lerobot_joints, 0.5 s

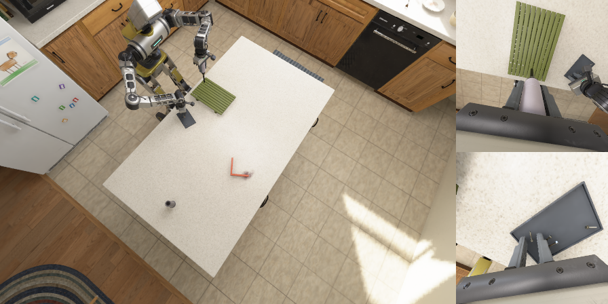R joints 86 49 -108 105 82 -71 15, 419 -216 16, -1 0 -100, 68 -73 0, 21. L joints 106 13 -82 77 103 -104 62, 462 25 295, 0 -1 -100, -8 -100 1, 34. Torso joints 350. Base. Camera 1065 -690 1364, -13 27 -95, 85 53 4
{"right_j1.pos": 86.4, "right_j2.pos": 48.8, "right_j3.pos": -108.2, "right_j4.pos": 104.9, "right_j5.pos": 82.1, "right_j6.pos": -70.8, "right_j7.pos": 14.8, "right_grip.pos": 19, "left_j1.pos": 105.9, "left_j2.pos": 13.5, "left_j3.pos": -81.9, "left_j4.pos": 77.1, "left_j5.pos": 102.6, "left_j6.pos": -104.4, "left_j7.pos": 62.1, "left_grip.pos": 31, "t1.pos": 349.8, "forward.pos": 0.0, "left.pos": 0.0, "turn_left.pos": 0.0}

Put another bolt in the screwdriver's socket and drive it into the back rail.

{"right_j1.pos": 89.0, "right_j2.pos": 48.4, "right_j3.pos": -109.3, "right_j4.pos": 105.2, "right_j5.pos": 83.9, "right_j6.pos": -71.1, "right_j7.pos": 14.9, "right_grip.pos": 13, "left_j1.pos": 106.3, "left_j2.pos": 13.3, "left_j3.pos": -81.7, "left_j4.pos": 76.7, "left_j5.pos": 102.8, "left_j6.pos": -104.8, "left_j7.pos": 62.0, "left_grip.pos": 22, "t1.pos": 346.5, "forward.pos": 0.0, "left.pos": 0.0, "turn_left.pos": 0.0}
